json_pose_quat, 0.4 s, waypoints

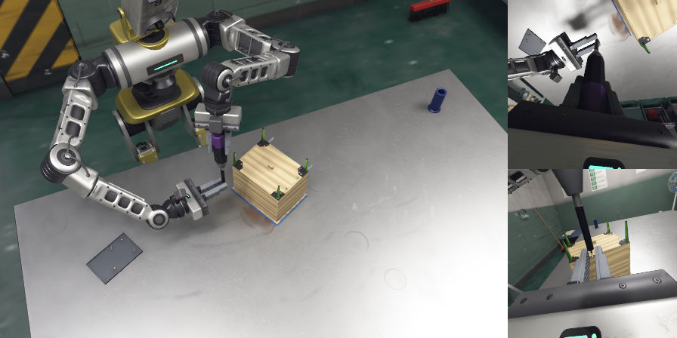R 464 -17 959, 0 100 -1, 100 0 0, 12. L 468 -14 1134, 24 -19 -95, 62 78 0, 34. Base. Camera 1176 -326 2148, -49 29 -82, 52 85 -1
{"right": {"position": [0.464, -0.017, 0.959], "rotation": [0.497, -0.501, -0.505, -0.497], "gripper": 0.012}, "left": {"position": [0.468, -0.014, 1.134], "rotation": [0.148, 0.325, 0.933, -0.049], "gripper": 0.034}, "base": [0.000, 0.000, 0.000]}

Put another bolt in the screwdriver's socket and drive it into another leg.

{"right": {"position": [0.464, -0.036, 0.950], "rotation": [0.487, -0.504, -0.506, -0.503]}, "left": {"position": [0.468, -0.013, 1.144], "rotation": [0.149, 0.325, 0.933, -0.049], "gripper": 0.024}}
